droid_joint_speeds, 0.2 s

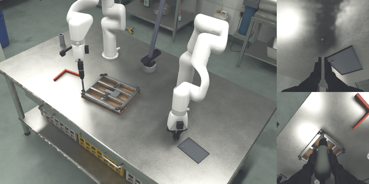R joints 28 3 -4 110 0 66 65, 511 -133 1008, 1 0 -100, -67 -74 -1, 31. L joints 92 -13 -122 144 -39 21 -131, 445 525 817, 15 14 -98, -70 71 0, 7. Camera 1370 960 1989, -60 -46 -66, -63 78 3

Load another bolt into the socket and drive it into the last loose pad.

[0.00, 0.00, 0.00, 0.00, 0.00, 0.00, 0.00, 1.00, 0.00, 0.00, 0.00, 0.00, 0.00, 0.00, 0.00, 0.90]
